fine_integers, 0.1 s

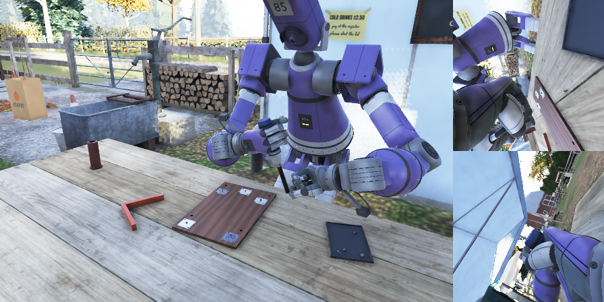R 478 130 289, -55 74 39, 82 57 8, 0, tips 35 64 103, 20 38 68, 5 37 67, -9 34 62. L 486 135 101, 37 -80 -46, 92 38 9, 0, tips 19 -41 106, 19 -51 107, 7 -44 66, -10 -42 59. Base. Camera 1186 430 498, -77 -54 -35, -58 82 0
47761,13031,28943,-5005,-11107,-8885,0,3481,6395,10253,1993,3798,6784,519,3690,6717,-944,3353,6165,48599,13474,10097,12287,17219,-6316,0,1940,-4110,10617,1932,-5088,10692,679,-4402,6622,-1019,-4181,5913,0,0,0

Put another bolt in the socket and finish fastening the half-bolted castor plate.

47616,13195,28770,-4806,-10916,-8958,0,3452,6582,10189,2012,4403,5682,480,4388,5812,-1056,4439,5530,48403,13507,10103,12280,17174,-6318,0,1761,-4516,10388,1932,-4823,10574,672,-4416,6564,-1021,-4179,5922,0,2,1
